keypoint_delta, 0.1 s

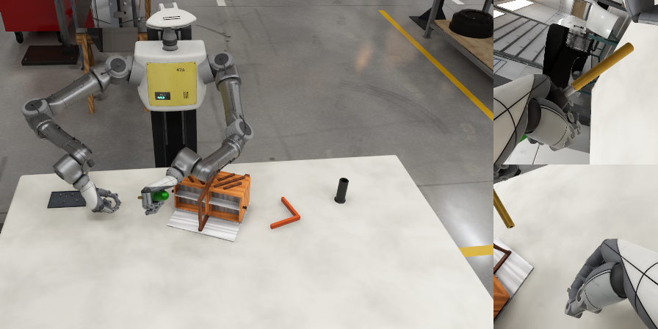R -431 1246 1373, 67 58 46, 18 48 -86, 0, tips 19 46 123, 19 57 124, 7 47 74, -11 44 66. L -271 1144 1199, -4 73 -68, 87 36 34, 0, tips 22 -64 115, 22 -41 73, 5 -40 74, -10 -36 67. Base. Camera 1333, 3 60 80, 100 -5 0

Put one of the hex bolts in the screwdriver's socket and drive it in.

R507503514537483459529485459t500503499i500498499m500500500r500500499 L502488498501500501501500501t502492494i500493486m500491488r499489492 B500500500
